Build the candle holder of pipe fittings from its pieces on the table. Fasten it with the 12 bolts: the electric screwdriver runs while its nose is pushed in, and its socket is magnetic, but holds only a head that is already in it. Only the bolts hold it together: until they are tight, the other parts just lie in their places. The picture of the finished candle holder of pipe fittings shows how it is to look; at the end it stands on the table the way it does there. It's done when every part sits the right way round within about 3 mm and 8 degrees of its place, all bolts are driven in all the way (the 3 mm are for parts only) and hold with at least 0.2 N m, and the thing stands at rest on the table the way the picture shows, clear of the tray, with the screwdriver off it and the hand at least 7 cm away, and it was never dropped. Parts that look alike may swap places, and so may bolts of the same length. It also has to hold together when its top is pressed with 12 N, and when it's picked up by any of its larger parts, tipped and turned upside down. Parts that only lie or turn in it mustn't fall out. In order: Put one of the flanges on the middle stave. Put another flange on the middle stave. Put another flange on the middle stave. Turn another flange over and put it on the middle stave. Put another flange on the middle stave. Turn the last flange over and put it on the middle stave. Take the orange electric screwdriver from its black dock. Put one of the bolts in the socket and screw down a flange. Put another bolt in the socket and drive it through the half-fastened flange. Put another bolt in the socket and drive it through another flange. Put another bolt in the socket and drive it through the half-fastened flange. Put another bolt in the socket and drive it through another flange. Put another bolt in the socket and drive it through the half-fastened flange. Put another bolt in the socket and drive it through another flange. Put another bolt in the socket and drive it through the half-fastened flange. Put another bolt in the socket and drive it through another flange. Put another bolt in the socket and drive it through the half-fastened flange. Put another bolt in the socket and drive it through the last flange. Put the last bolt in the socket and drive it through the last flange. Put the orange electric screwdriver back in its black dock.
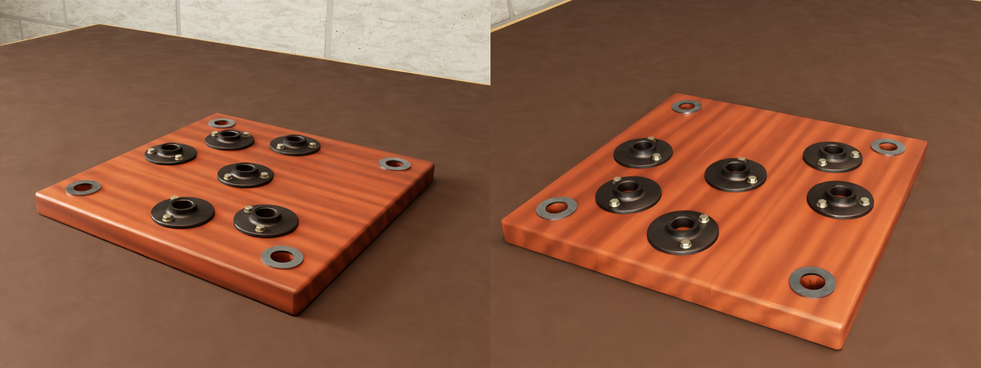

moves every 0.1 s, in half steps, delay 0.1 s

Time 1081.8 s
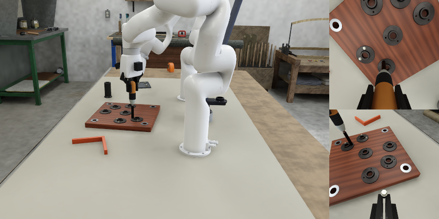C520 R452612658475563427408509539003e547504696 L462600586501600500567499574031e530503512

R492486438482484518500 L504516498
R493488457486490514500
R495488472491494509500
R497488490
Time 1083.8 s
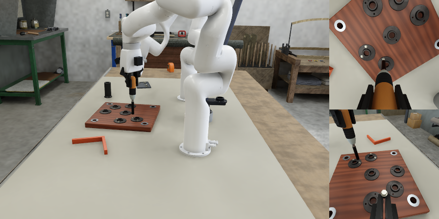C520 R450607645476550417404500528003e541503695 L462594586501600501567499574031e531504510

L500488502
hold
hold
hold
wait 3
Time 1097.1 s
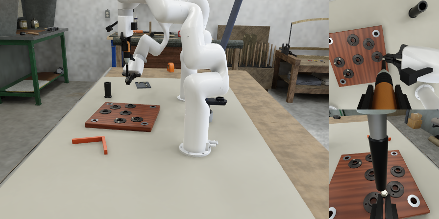C520 R450607645476550417404500528003e540503695 L450562641501600501527499596031e511514556

R504492498496508500500
R506490497496508500500
R506490497496506500500
R504488498498504500500e518504516
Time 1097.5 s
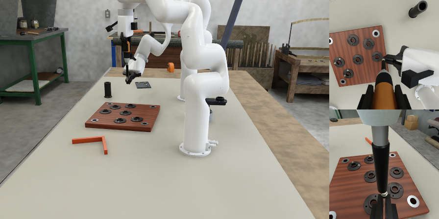C520 R451606645472548417405501532003e544504697 L450562641501600501527499596031e511514556

R502490498
R500492500
R502494500
R500494500
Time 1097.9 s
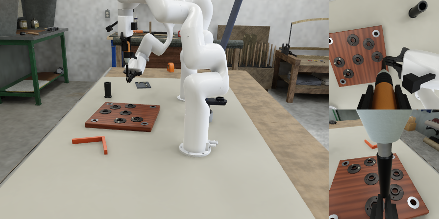C520 R451604644471548417406501533003e547505699 L450562641501600501527499596031e511514556

R498494500
R498494502
hold
hold
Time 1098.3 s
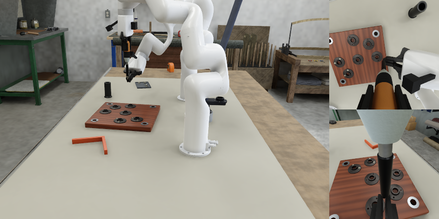C520 R451603645471548417406501533003e548505699 L450561641500600501527499596031e511514556

hold
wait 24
R498498502
R497500504
hold
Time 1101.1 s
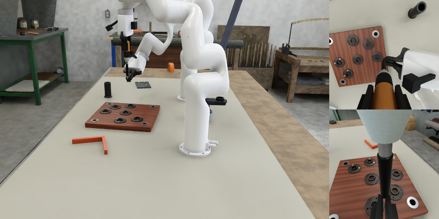C520 R451603645471548417406501533003e548505699 L450561641500600502527498596031e511514555

hold
hold
hold
R502498500
hold
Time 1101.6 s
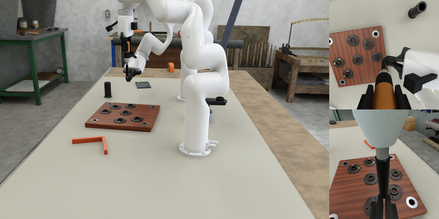C520 R451603645471547417406501533003e547505699 L450562641500600502527498596031e511514555

hold
hold
hold
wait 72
R500500500500502500514
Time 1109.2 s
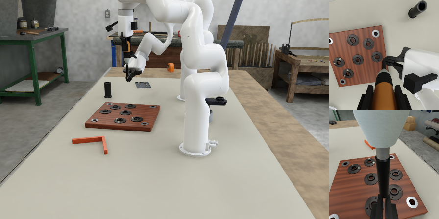C520 R451603645471548417406501533003e548505699 L450562641501600501527499596031e511514555

R500500500500502500505
hold
hold
R502500502
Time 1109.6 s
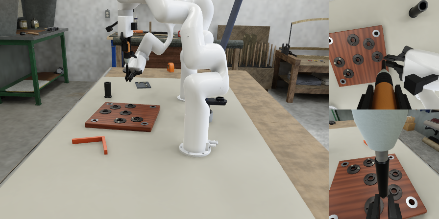C520 R451603645470548417406501534011e548505699 L450562641501600501527499596031e511514556

R505502511
R509502525500500498500 L500494498
R514502547501502496500 L495488495
R518504564505504493500 L486486486
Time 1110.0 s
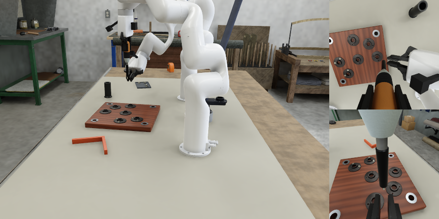C520 R452603649470548417406502534011e550505700 L450562641501600501528499596031e511514556

R519512572512510486500 L469506466
R518516576518516480500 L453530445
R515518573521516475500 L445546432
R515520571521516475500 L445548432
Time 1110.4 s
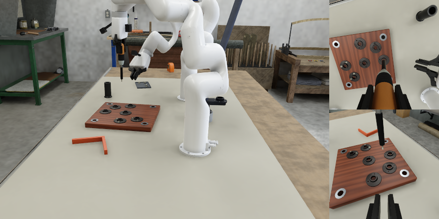C520 R456605665469559425410508544011e559508699 L442565632501600501527499596031e511512552

R513520571523518477500 L441550431
R515518569523518475500 L441552431
R514518567521518475500 L445548432
R515518571521518475500 L445546432
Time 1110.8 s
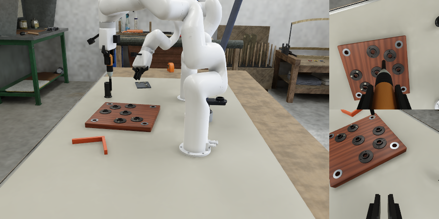C520 R460610681472575440420516557011e563508692 L429577617501600501528499596031e509511547

R516520566521516475500 L457546447
R515520569521516477500 L472546467
R513520571523518475500 L484546482
R513520571523518475500 L491542489
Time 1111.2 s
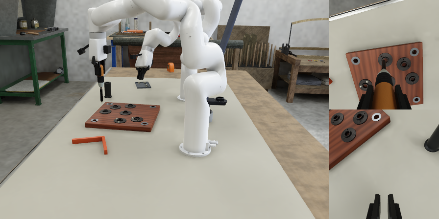C520 R464614696479587456432519570011e561507687 L421587607501600501528499596031e507511546

R511518571521518477500 L498534496
R511520571521518475500 L500526500
R511516571523518475500 L500512500
R515516571523518475500
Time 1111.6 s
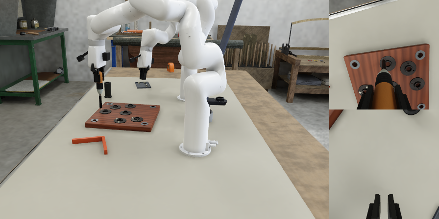C520 R466618712491596472446519582011e552505684 L420595606501600501527499596031e506511546

R517518568521518475500
R516518566521516475500
R512518567521516477500
R511518569523518477500
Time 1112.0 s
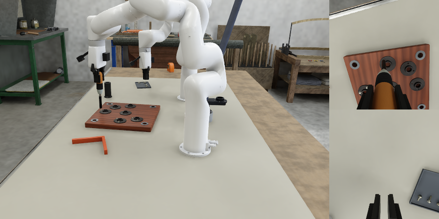C520 R470622727506599488460514591011e542503686 L420595606500600501527499596031e506511546

R515516569521518475500
R514516565521516477500
R511522555518514480500 L500500500
R507530543514510484500
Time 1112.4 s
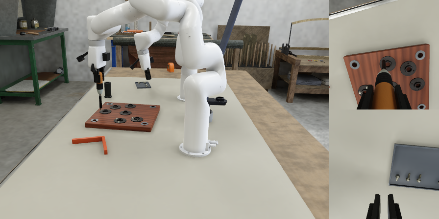C520 R474626742522597500475505597011e531503691 L420595606500600501527499596031e506511546

R503538528511506491500
R501540512505504495500
R500536504
R500528502
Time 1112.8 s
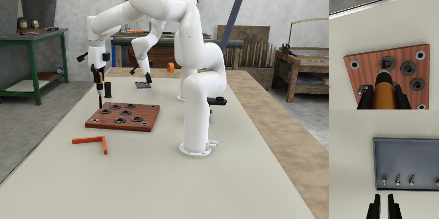C520 R474634747529596504480502598011e521505696 L420595606500600501527499596031e506511546

R500514500
hold
hold
hold
hold
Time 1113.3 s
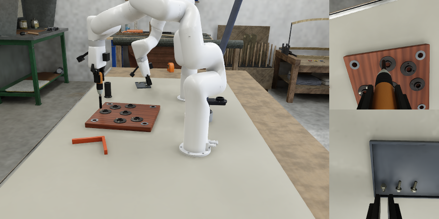C520 R474636747529596505480501598011e519506698 L420595606500600501527499596031e506511546

hold
hold
hold
hold
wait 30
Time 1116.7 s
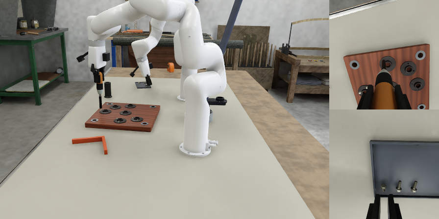C520 R474636747529596505480501598011e519506698 L420595606500600501527499596031e506511546

hold
hold
hold
hold
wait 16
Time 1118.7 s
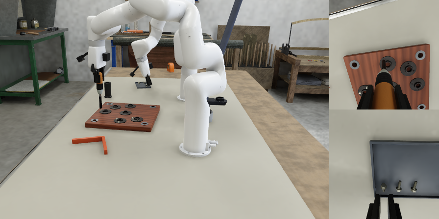C520 R474636747529596505480501598011e519506698 L420595606501600501527499596031e506511546

hold
hold
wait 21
R500502500 L500500500
R500508500502496502500 L502504498
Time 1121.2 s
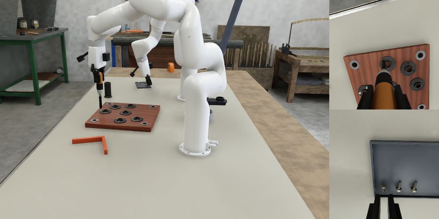C520 R474636747529596505480501598011e519506698 L420595606500600501527499596031e506511546

R502512498 L502506498
R501512496 L502506500
R500506500500500500497 L500502500
R500504500500500500505 L500504500
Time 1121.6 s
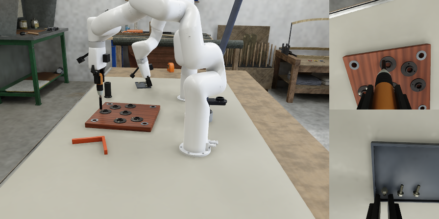C520 R475638747528596506478500598011e518506698 L420596606501600501527499596031e506511546

L500502500
R500506500 L500502500
R500508502 L500500500
R500506498 L500500500
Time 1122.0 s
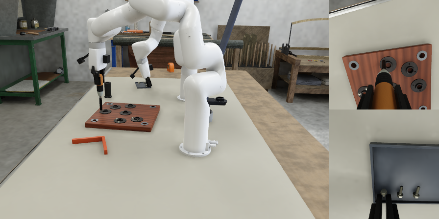C520 R474639747528596506478500598005e518506699 L420597606500600501527499596031e506512546

hold
R500504498500498500495
hold
hold
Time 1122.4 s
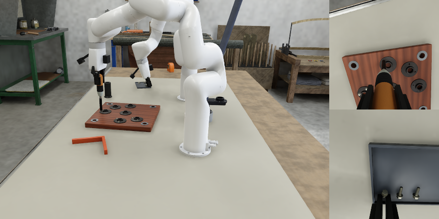C520 R474639747528596507478500597004e517506699 L420597606500600501527499596031e506512547

hold
hold
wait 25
R502496498 L500502500
R501486496 L500508500
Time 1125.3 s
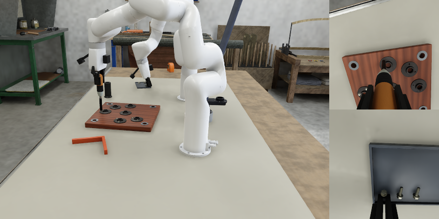C520 R474639747528596507478500597003e517506699 L420597606500600501527499596031e506512547

R499466492498498502500 L502512500
R494444485497496504500 L504512498
R490440467491492509500 L504514498
R487454441482486516500 L504518498
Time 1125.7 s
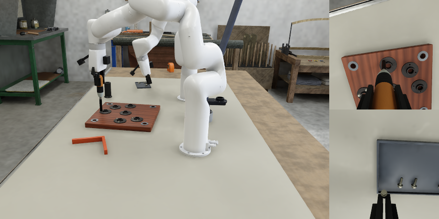C520 R474632745526596506476500597003e524504695 L420599606500600501527499596031e506512547

R483472428478482521500 L504518498
R480482420477480523500
R482488420476480521500
R482488422477480523500
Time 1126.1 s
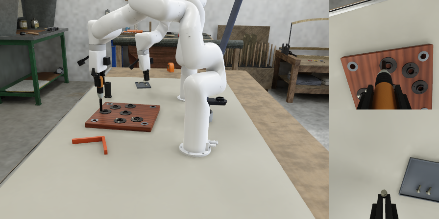C520 R470625730512599495463509592003e536503687 L420599605500600501527499596031e506512546

R480486424477480523500
R482484424477480523500 L504516498
R482484422477480523500
R482486420477480523500
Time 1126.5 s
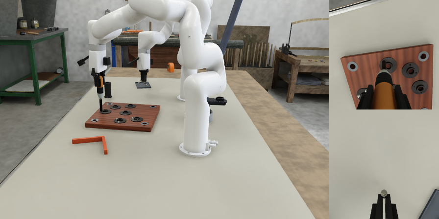C520 R466622713497598479447516583003e546504684 L420599605500600501527499596031e506512546

R484486417475480523500e538508515 L504516498
R482486422477482523500
R482488422477480523500 L504516500
R480486422477480523500
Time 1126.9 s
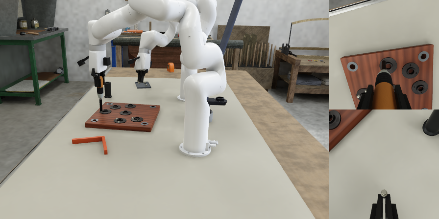C520 R462618696485591462432519571003e554505686 L420600605500600502527498596031e506512546

R480486422477480523500 L504516498
R480486418477480525500 L504516498
R482488420477482523500 L504516498
R482488422477482523500
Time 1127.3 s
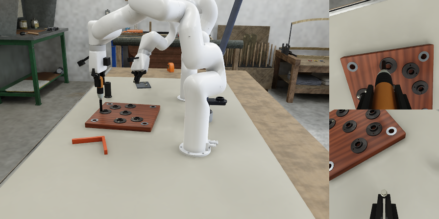C520 R458615678478580445419516556003e555506691 L420600605500600501527499596031e506512547

R482486422477480523500
R480486422477480523500
R480484422477482523500 L504516498
R481486426478482521500
